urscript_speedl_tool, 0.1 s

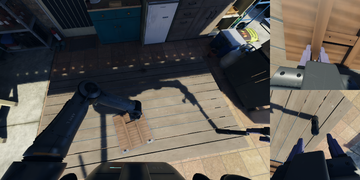R 740 613 -56, 0 100 1, 81 0 -59, 66. L 1 850 73, -1 100 0, -94 -1 -33, 25. Base. Head 0 69. Camera 885, 0 93 36, 100 0 0

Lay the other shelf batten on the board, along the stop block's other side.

speedl(in_tool([0.001, 0.002, 0.006, 0.00, 0.00, 0.00]), a=5) # right
rq_move(76) # right
speedl(in_tool([0.000, 0.000, 0.000, 0.00, 0.00, 0.00]), a=5) # left
rq_move(255) # left
set_base([0.000, 0.000, 0.00])
set_head([0.00, 0.00])
